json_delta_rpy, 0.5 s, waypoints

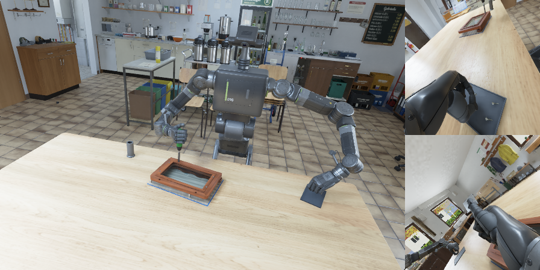R 325 -186 230, -12 99 6, 98 10 17, 0, tips 65 95 79, 22 39 69, 5 35 64, -12 32 64, -27 35 68. L 327 447 28, -20 -13 -97, -50 87 -1, 0, tips 18 -40 105, 19 -53 107, 7 -45 63, -11 -42 56, -22 -42 51. Base. Camera 1392 79 779, -87 -17 -45, -23 97 7

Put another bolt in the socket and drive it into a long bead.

{"right": {"position": {"x": 3.6, "y": 53.8, "z": 36.7}, "rotation": {"roll": 3.1, "pitch": -5.5, "yaw": 6.8}, "thumb": {"thumb_x": -1.4, "thumb_y": 0.8, "thumb_z": 0.1}, "index": {"index_x": 0.1, "index_y": 1.1, "index_z": -3.8}, "middle": {"middle_x": -0.2, "middle_y": 3.1, "middle_z": -4.9}, "ring": {"ring_x": -0.6, "ring_y": 2.3, "ring_z": -4.7}, "little": {"little_x": -0.2, "little_y": 1.1, "little_z": -2.9}}, "left": {"position": {"x": 25.1, "y": -96.7, "z": 12.5}, "rotation": {"roll": -8.2, "pitch": 14.7, "yaw": 10.2}, "thumb": {"thumb_x": 0.2, "thumb_y": -3.7, "thumb_z": -1.4}, "index": {"index_x": 1.0, "index_y": 6.0, "index_z": -4.5}, "middle": {"middle_x": 0.0, "middle_y": 0.2, "middle_z": 0.1}, "ring": {"ring_x": -0.2, "ring_y": -0.3, "ring_z": -0.3}, "little": {"little_x": 0.5, "little_y": 0.0, "little_z": 0.0}}, "base": {"forward": 0.0, "left": -0.2, "turn_left": 0.0}}
